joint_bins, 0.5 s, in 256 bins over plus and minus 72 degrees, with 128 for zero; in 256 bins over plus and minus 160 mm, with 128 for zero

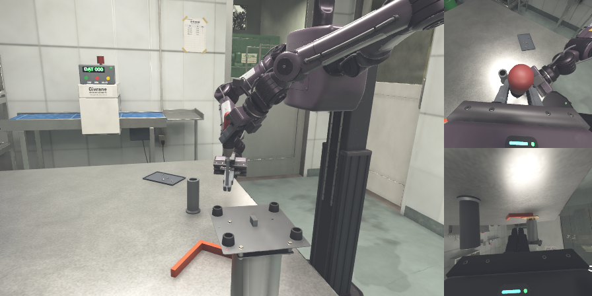R joints 53 29 -105 98 9 -12 -125, 423 140 88, 35 84 -42, -92 39 -1, 2. L joints -32 111 15 134 -21 4 86, 428 150 249, 36 -58 -73, -85 -53 0, 33. Torso joints 756. Base. Camera 687 989 447, -27 -93 -25, -96 27 3

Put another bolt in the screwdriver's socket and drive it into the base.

125 128 131 129 128 125 126 1 128 128 128 128 128 128 128 1 129 128 128 128
